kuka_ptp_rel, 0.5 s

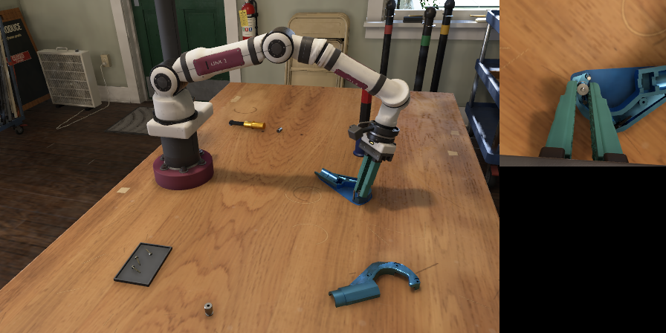R joints -2 68 51 -34 89 -58, 498 -20 33, -21 -15 -97, -60 80 0, 13. Camera 508 -885 581, -29 82 -49, 95 30 -5

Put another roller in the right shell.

PTP_REL {A1 0.00, A2 -0.06, A3 0.01, A4 -0.02, A5 0.06, A6 -0.03}
GRIP(28.2)
